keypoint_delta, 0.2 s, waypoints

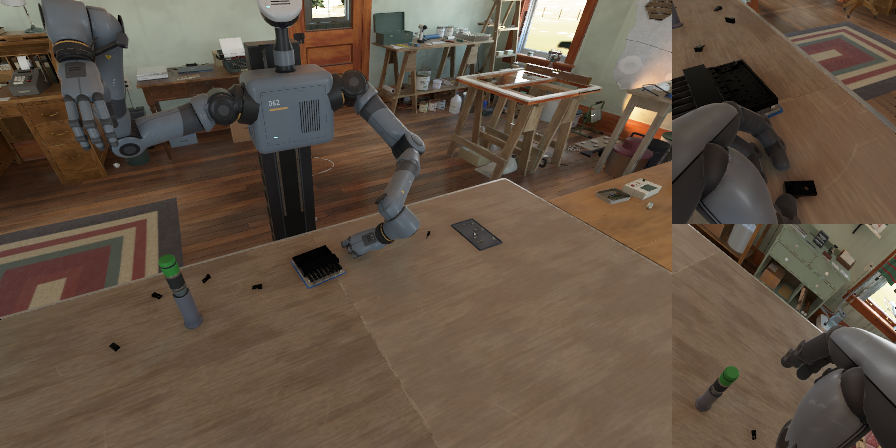R -482 254 672, 0 100 0, 38 0 -92, 96, tips 17 -13 122, 29 106 123, 6 107 125, -18 107 121. L 61 716 821, -8 84 54, 95 -9 29, 11, tips 17 -28 108, 26 -65 109, 6 -44 74, -13 -40 67. Base. Camera 722, -1 60 80, 100 2 0

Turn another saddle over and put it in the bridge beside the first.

R500500500499501499501499500t500500500i500500500m500500500r500500500 L501504501503500499495501496t500501500i500500500m500500499r500500498 B500500500
